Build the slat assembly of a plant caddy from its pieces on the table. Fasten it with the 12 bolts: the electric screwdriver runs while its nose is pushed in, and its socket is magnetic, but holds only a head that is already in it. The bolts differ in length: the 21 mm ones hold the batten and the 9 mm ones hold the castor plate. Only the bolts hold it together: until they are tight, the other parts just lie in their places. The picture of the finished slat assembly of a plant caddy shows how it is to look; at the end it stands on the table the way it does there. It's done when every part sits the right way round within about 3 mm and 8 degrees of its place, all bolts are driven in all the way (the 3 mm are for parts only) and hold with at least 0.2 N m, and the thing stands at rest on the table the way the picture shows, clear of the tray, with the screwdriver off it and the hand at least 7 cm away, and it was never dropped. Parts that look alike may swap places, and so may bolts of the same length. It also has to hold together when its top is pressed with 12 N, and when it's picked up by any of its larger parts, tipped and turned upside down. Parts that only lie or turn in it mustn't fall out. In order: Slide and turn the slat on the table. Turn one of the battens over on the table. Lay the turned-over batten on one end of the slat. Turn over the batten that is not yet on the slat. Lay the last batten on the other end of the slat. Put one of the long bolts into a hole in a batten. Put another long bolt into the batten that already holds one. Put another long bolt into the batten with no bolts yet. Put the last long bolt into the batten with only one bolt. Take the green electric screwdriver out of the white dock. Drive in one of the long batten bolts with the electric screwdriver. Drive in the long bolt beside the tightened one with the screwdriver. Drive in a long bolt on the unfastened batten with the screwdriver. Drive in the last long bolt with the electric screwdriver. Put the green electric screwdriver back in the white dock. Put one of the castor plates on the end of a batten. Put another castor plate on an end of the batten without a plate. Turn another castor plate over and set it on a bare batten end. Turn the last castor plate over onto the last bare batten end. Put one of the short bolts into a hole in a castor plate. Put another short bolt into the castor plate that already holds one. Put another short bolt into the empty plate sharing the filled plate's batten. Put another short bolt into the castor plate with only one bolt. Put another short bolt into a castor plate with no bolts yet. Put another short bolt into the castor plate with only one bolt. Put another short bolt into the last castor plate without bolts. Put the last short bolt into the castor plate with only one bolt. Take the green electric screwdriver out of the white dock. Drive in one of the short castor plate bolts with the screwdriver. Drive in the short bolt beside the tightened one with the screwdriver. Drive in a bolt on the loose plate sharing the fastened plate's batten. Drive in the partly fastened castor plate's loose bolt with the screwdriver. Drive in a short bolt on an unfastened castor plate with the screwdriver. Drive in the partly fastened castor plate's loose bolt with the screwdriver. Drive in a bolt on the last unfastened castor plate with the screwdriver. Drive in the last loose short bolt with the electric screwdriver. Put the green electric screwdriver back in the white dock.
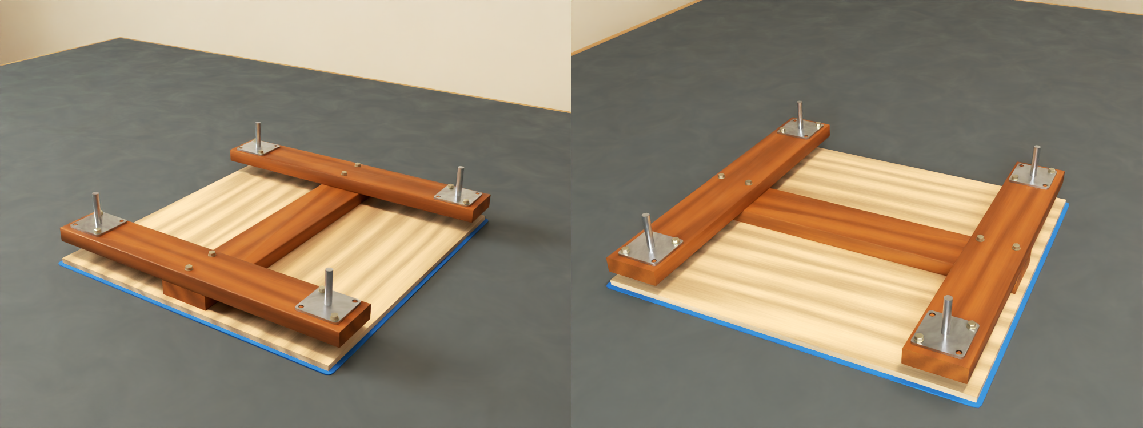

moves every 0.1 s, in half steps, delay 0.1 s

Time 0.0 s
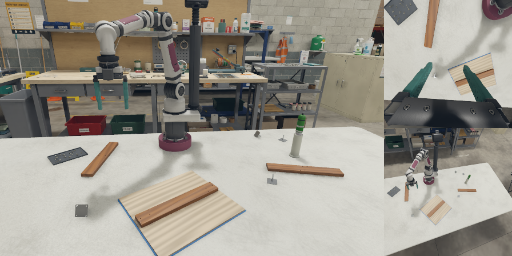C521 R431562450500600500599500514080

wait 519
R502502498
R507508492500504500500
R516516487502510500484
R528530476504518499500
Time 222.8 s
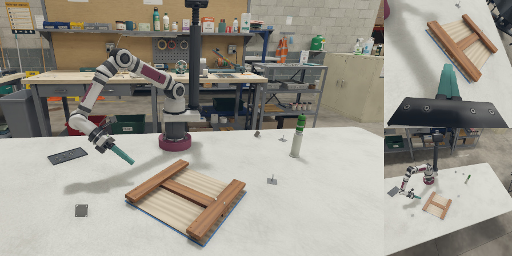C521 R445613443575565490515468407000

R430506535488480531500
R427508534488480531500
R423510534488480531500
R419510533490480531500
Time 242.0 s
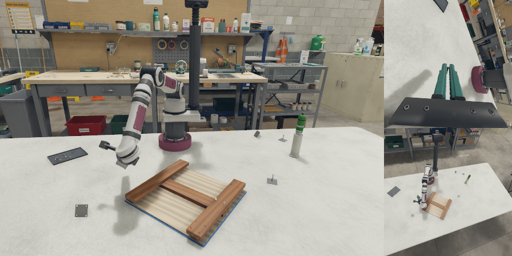C521 R439616451466554577543437564006

R543492462494486532500
R546492464492486532500
R548492467492484530500
R549490469490484529500
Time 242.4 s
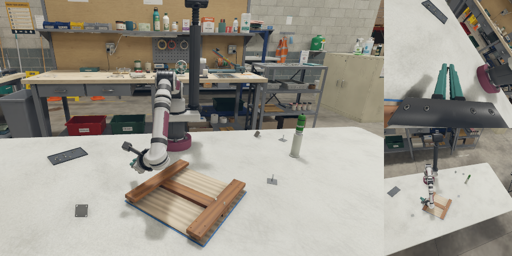C521 R448614444445547569550452572006

R547492472488486529500
R548492474486486530500
R550492475484484530500
R551492481483484528500
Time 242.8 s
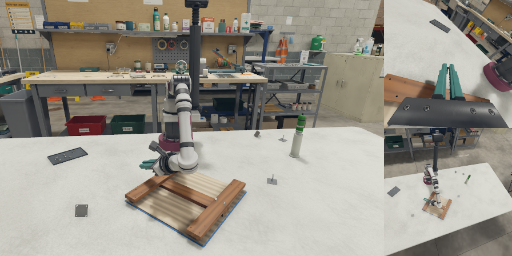C521 R458612438430539559550468580006

R552492485483484526500
R551496489485484524500
R548498494484484522500
R538504498487488517500
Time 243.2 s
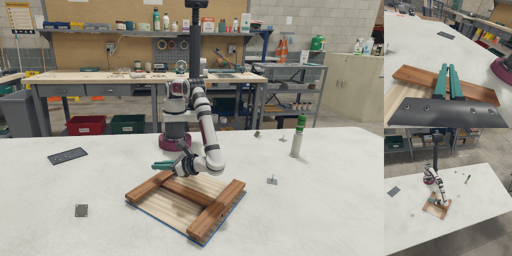C521 R469610435416530545544488589006

R526512499490492512500
R516516499495496507500
R508520500498498502500
R504518499
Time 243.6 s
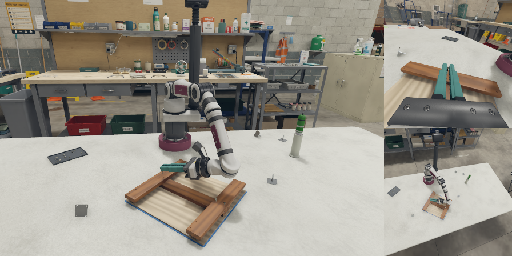C521 R476612434410524537538499593006

R502512500
R500506500
hold
hold
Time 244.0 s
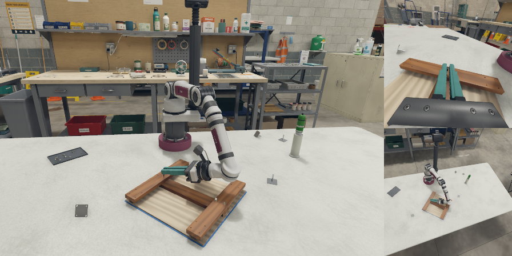C521 R476615434410524537538500593006

hold
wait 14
R500502498
R499508496
R500510498
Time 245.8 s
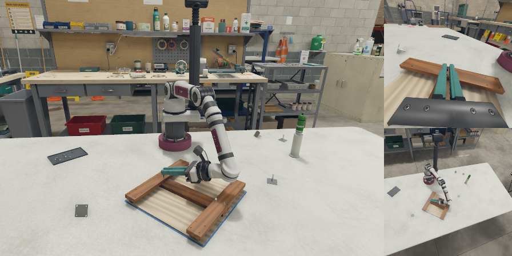C521 R476616434410524537538499593006

R500506500
R500504500
hold
hold
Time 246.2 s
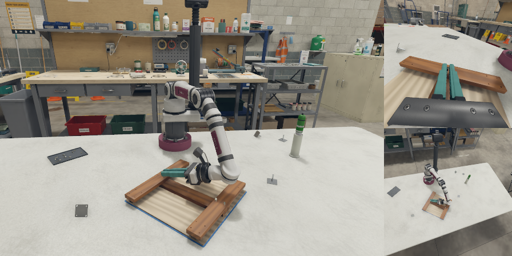C521 R476617434410524537538499593006

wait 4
R500502500
R500506500
R500508500
R500508500
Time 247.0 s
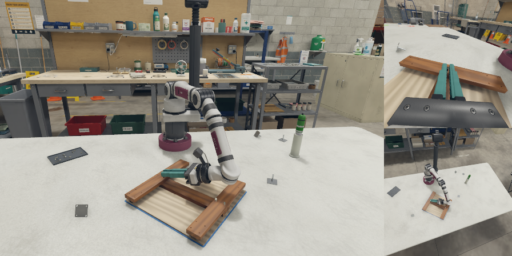C521 R476618434410524537538499593006

R500508500
R500506500
R500504500
hold
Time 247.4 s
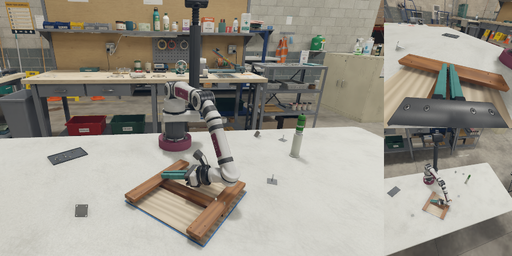C521 R476619434410524537538499593006

hold
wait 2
R500500500500500500514
R500500500500500500504
hold
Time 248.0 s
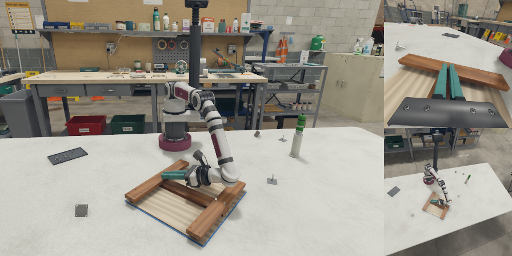C521 R476620434410524537538499593006

hold
hold
hold
hold
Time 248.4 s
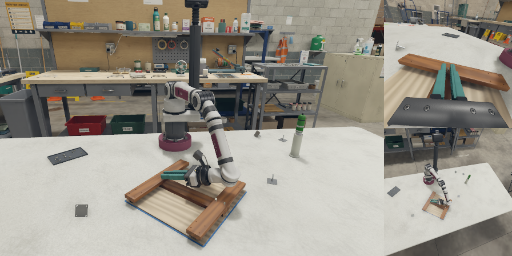C521 R476620434410524537538499593010

hold
hold
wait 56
R502498500
R502496500
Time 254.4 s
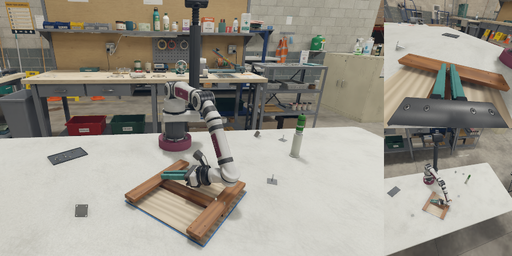C521 R476620434410524537538499593010

R504492497
R504490497
R493488497501504496500
R479490498502508491500
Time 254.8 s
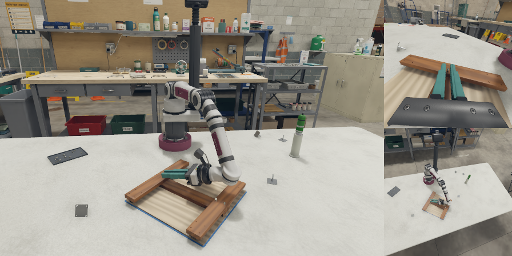C521 R477618433410525537538499593010

R462494502501514487500
R444500508502520481500
R434502516501524477500
R429502523499526476500
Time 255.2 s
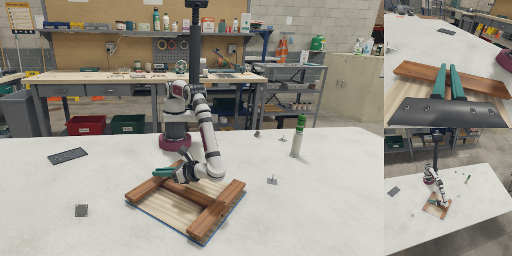C521 R467617434419534548549493587010

R433502530499528476500
R438502535497528476500
R443502539493528477500
R447504542491528477500
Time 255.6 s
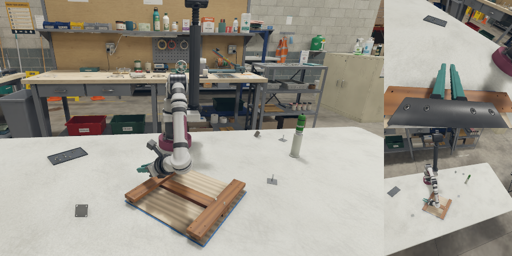C521 R452617441439549562564484575010

R449504539490530480500
R452504535488530482500
R453502530487530484500
R457502527483530485500
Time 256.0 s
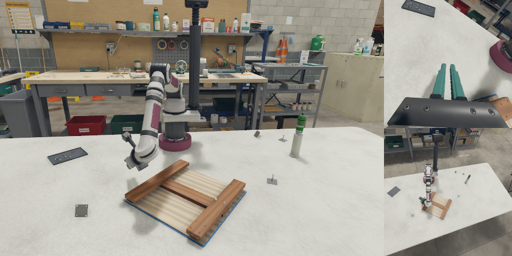C521 R442618449462562568576479561010

R458504523481530488500
R457506519481528490500
R455504518480528492500
R454502516478530494500
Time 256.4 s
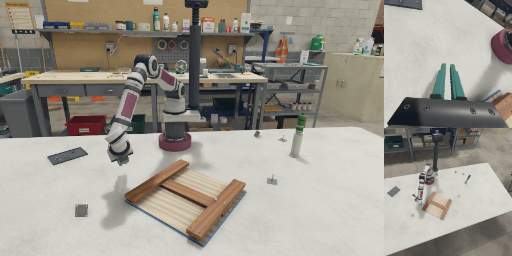C521 R432619454484574565586479546010

R454502514478530494500
R454502514479530496500
R452502514477528499500
R452504514478528501500
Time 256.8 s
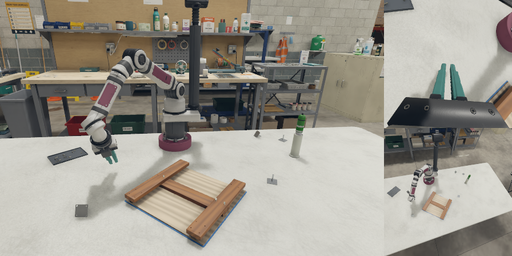C521 R420620458502586551595482526010

R450502513478530503500
R448502513478530503500
R443502512478530504500
R443502510479530506500
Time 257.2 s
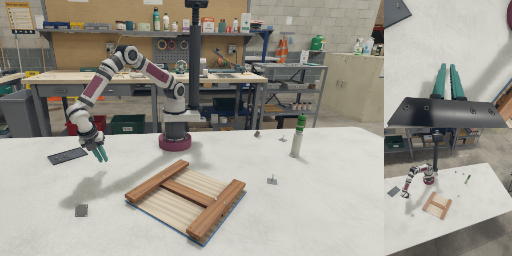C521 R409621460511593535599486506010

R442500514479530506500
R438500517479530508500
R435500520480528510500
R431500521480528510500
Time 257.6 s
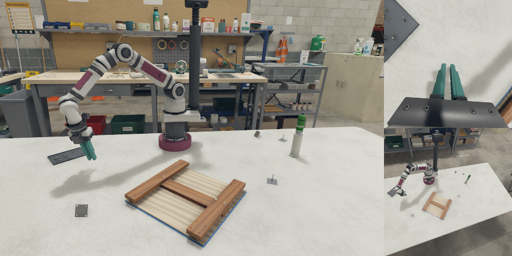C521 R397621463512597519599490487010

R429498523480530510500
R432498525480530512500
R430498529482530514500
R425500532483530516500
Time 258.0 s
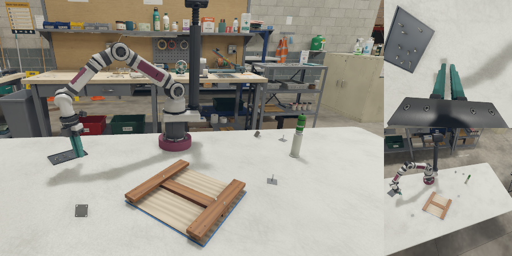C521 R380620470506600500593495464010

R423500534483530516500
R426500536485530515500
R432504535487526515500
R441510529490522512500
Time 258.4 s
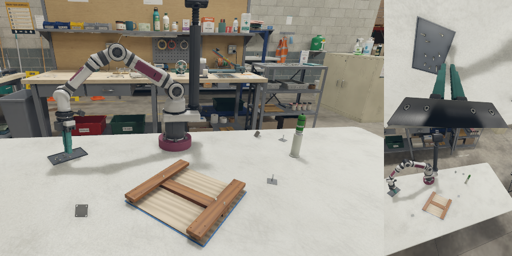C521 R366620476495599489584498446010

R455516518494516509500
R471522506495510507500
R483520497
R493514495
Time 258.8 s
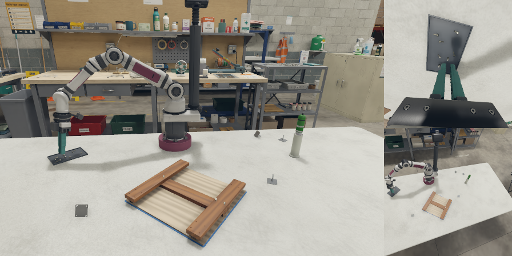C521 R357625480488598485578500438010

R497508495
hold
hold
hold
R500500500
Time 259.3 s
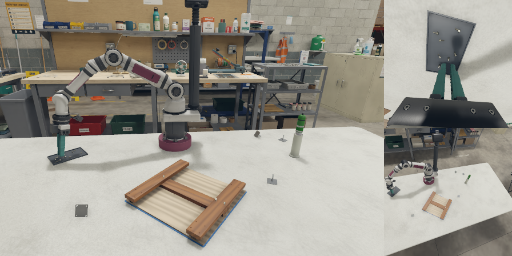C521 R356626479488598485578500438010

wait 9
R503502504
R506506507
R508510509
R508512511
R506514507
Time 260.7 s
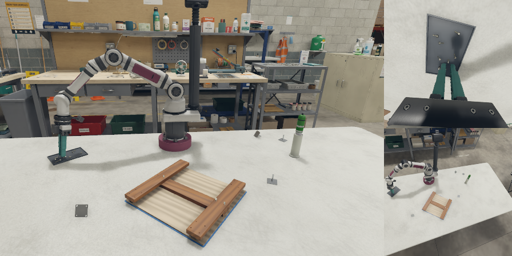C521 R357627480488598485578500438010

R501512504
R500510500
R500508500
hold
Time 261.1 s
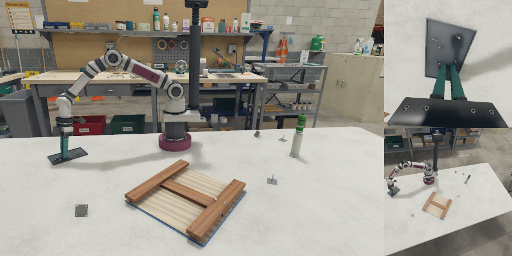C521 R358630481488598485578500438010

R500502500500500500490
hold
hold
hold
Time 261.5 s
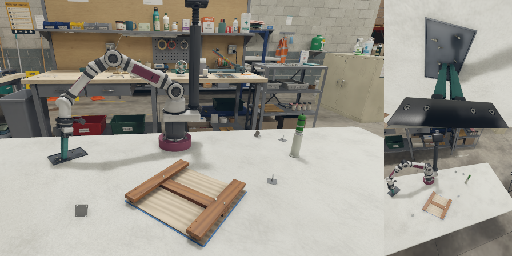C521 R358630481488598485578500438006

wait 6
R500500500
R498494500
R499488504
R502484512
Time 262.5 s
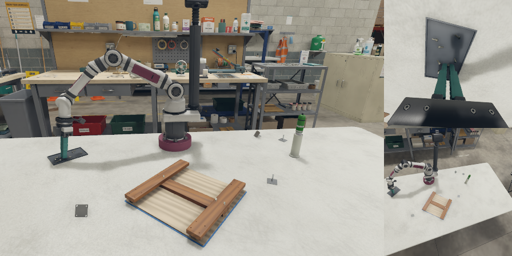C521 R358628481488598485578500438006

R506486519
R508494527
R510504527
R507512515
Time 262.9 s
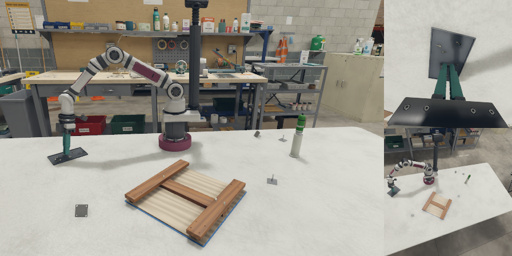C521 R359627486488598485578500438006

R503514505
R500510502
R500506500
hold
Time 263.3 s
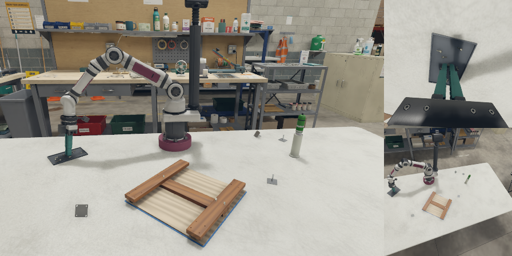C521 R360629487488598485578500438006

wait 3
R500500500500500500515
R500500500500500500504
hold
hold
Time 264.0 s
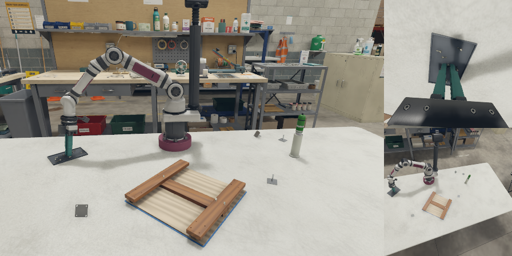C521 R360630487488598485578500438010

hold
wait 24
R500498500
R500494500
R500488500
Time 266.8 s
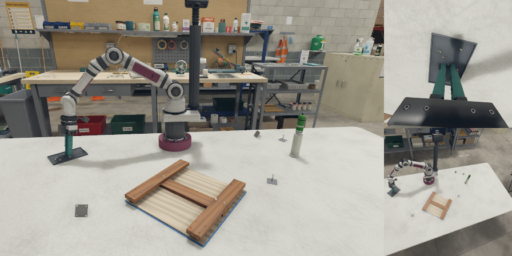C521 R360629487488598485578500438010

R500482500
R500484498502492500490
R499488494504482499500
R498492492504474501500
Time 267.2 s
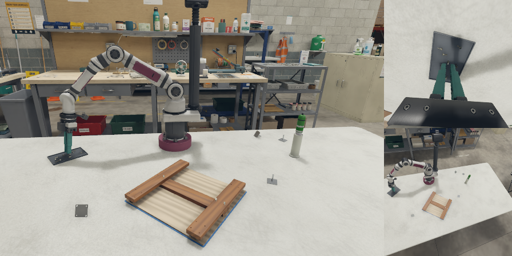C521 R360626487489598486581501441009

R498496492506468501500
R498498492506466499500
R496498491506466499500
R496496491506464501500
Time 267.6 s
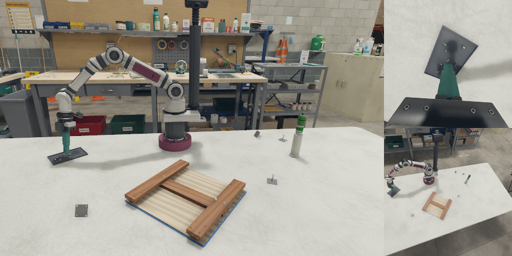C521 R359625485492599487593503462000

R496496493506464501500
R496496493506466501500
R496498493506466499500
R496498493506466499500
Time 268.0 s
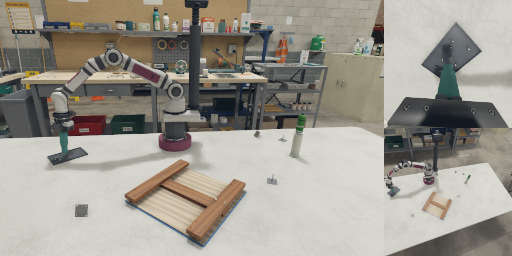C521 R358624483495599491599504488000

R496496491506466501500
R496496491506466501500
R498496492506466499500
R498496492506466499500
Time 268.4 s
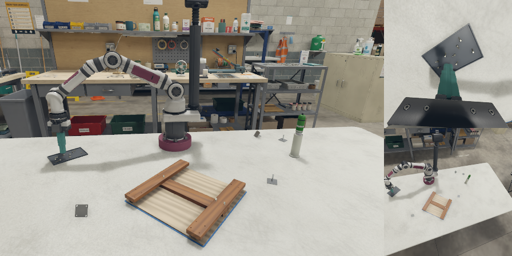C521 R358624481497600494599504515000

R496496491506466499500
R496498493506468499500
R497500495506470499500
R497508495504476499500
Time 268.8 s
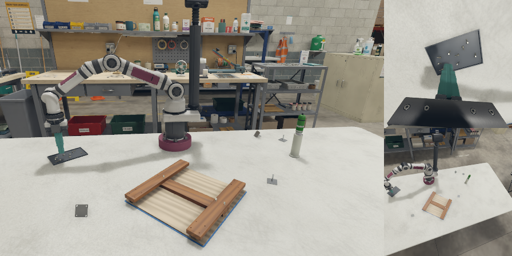C521 R357623480499600499592501539000

R498520498502488500500
R500526500500496500500
R500526498
R500520498
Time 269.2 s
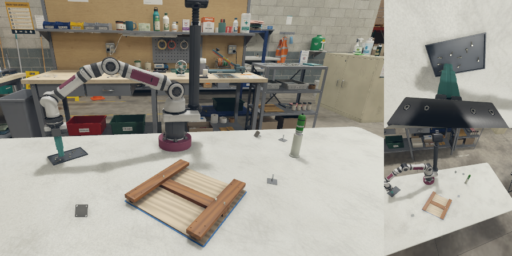C521 R357627479500600500588500547000

R502514498
R501508496
R503502493
R504500491
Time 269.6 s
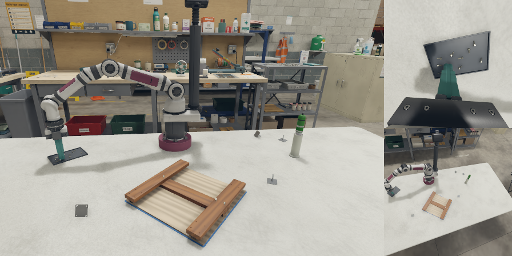C521 R357630478500600500588500547000

R504500491
R504500491
R503500493
R501500496
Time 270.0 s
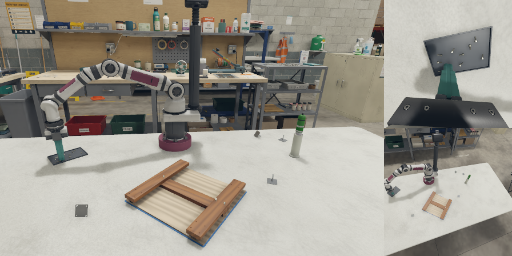C521 R358630476500600500588500547000

hold
hold
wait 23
R500498500
R500496500
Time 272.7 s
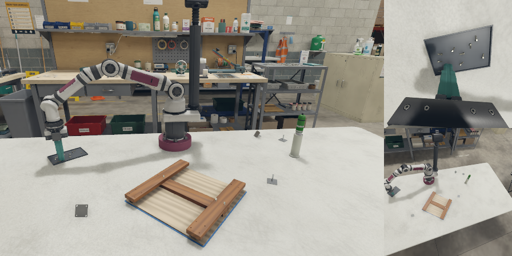C521 R358630476500600500588500547000

R500494502
R500492502500502500500
R498490502500504500500
R498488502500510498500
